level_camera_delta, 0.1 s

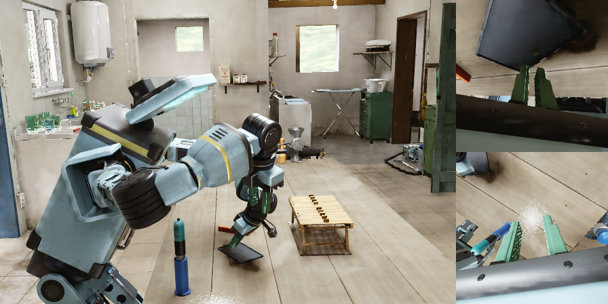R 70 352 1050, -1 94 33, 65 26 -72, 32. L 3 610 1406, -46 82 34, -58 0 -81, 10. Base. Camera 1416, -1 20 98, 100 3 0

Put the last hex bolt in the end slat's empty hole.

R500500500 L500516499500502500500 B500500500
